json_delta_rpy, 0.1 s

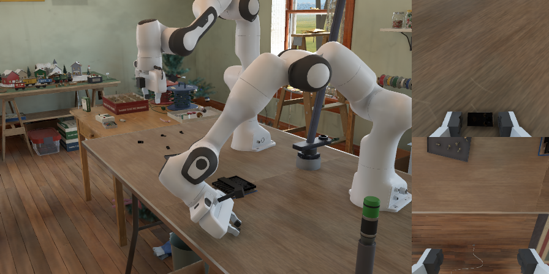R 585 -258 325, 0 0 -100, 0 100 0, 80. L 566 266 16, -57 51 -64, 67 75 0, 38. Camera 1202 1146 635, -50 -82 -30, -85 52 -2

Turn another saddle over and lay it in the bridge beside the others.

{"left": {"grip": 0.25}}
